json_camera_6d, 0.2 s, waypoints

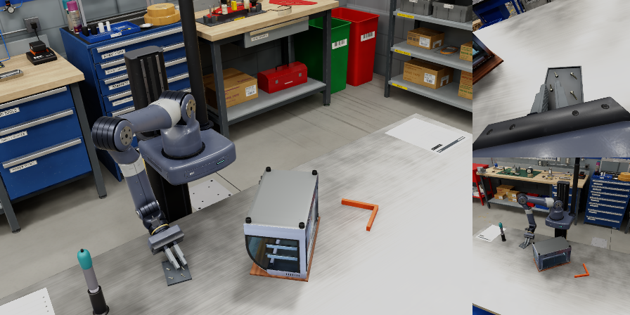R -180 342 1589, 54 75 -38, -81 35 -46, 15. Base. Camera 1088, -9 -86 -50
{"arm": {"position": [-0.180, 0.342, 1.589], "rotation": [0.219, -0.557, -0.801, -0.815, 0.347, -0.465], "gripper": 0.015}, "base": [0.000, 0.000, 0.000]}

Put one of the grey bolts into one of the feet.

{"arm": {"position": [-0.179, 0.342, 1.590], "rotation": [0.222, -0.553, -0.803, -0.815, 0.346, -0.464], "gripper": 0.002}, "base": [0.000, 0.000, 0.000]}
